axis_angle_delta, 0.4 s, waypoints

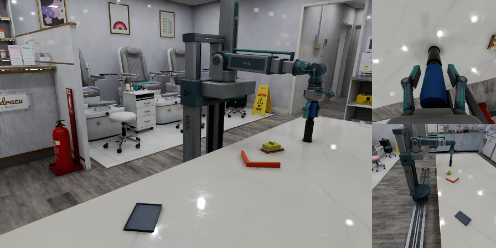R 588 30 137, 0 0 -100, -33 -95 0, 62. Base. Camera 1037 -1267 425, -70 66 -27, 69 73 0

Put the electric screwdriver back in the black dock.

position: 0.0 0.0 6.9; rotation: 0.51 -0.86 0.09 0.1
